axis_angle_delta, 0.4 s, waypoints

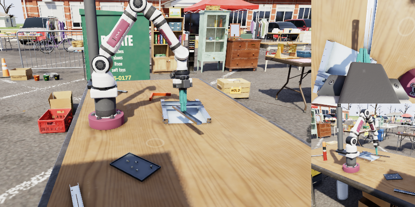R 355 -109 90, 2 -17 -98, -98 -20 1, 0. Camera 49 -1078 455, 17 93 -32, 98 -18 0

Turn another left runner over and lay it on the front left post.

position: 2.2 2.9 0.2; rotation: 0.00 -0.02 -1.00 28.1; gripper: 0.0
